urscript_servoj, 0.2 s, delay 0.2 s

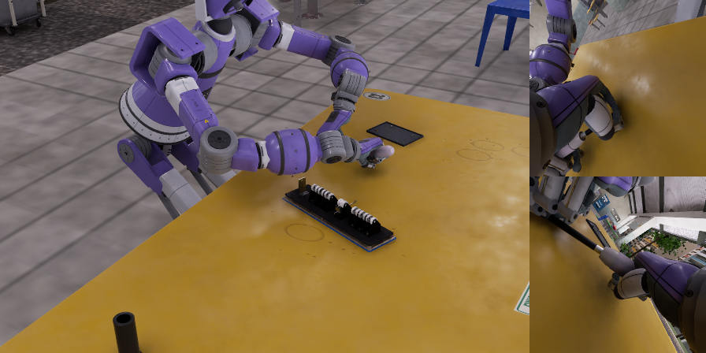R joints 92 29 -70 82 -78 30 113, 613 45 8, 40 38 -83, 3 91 42, 0, tips 35 64 102, 20 40 65, 5 39 65, -10 37 58. L joints 92 48 -71 112 90 -57 -62, 459 58 -3, 28 -10 -95, 34 94 0, 0, tips 19 -42 105, 19 -53 106, 7 -45 64, -10 -43 57. Torso joints 295. Base. Camera 1275 -1522 905, -49 73 -48, 84 54 -3
servoj([1.6059, 0.5131, -1.2264, 1.4252, -1.3619, 0.5197, 1.9637]) # right
rq_move(255) # right
set_thumb([0.035, 0.064, 0.102]) # right
set_index([0.020, 0.040, 0.065]) # right
set_middle([0.005, 0.039, 0.065]) # right
set_ring([-0.010, 0.037, 0.058]) # right
servoj([1.6137, 0.8455, -1.2447, 1.9580, 1.5696, -0.9957, -1.0815]) # left
rq_move(255) # left
set_thumb([0.019, -0.042, 0.105]) # left
set_index([0.019, -0.053, 0.106]) # left
set_middle([0.007, -0.045, 0.064]) # left
set_ring([-0.010, -0.043, 0.057]) # left
set_torso([0.295])
set_base([0.000, 0.000, 0.0000])

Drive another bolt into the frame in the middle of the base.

servoj([1.6053, 0.5048, -1.2242, 1.4120, -1.3587, 0.5228, 1.9518]) # right
set_thumb([0.034, 0.065, 0.101]) # right
set_index([0.021, 0.046, 0.058]) # right
set_middle([0.006, 0.047, 0.059]) # right
set_ring([-0.010, 0.045, 0.052]) # right
servoj([1.6146, 0.8406, -1.2450, 1.9477, 1.5664, -0.9944, -1.0866]) # left
set_thumb([0.018, -0.044, 0.104]) # left
set_index([0.019, -0.052, 0.106]) # left
set_ring([-0.010, -0.042, 0.058]) # left
set_base([0.000, 0.000, 0.0001])
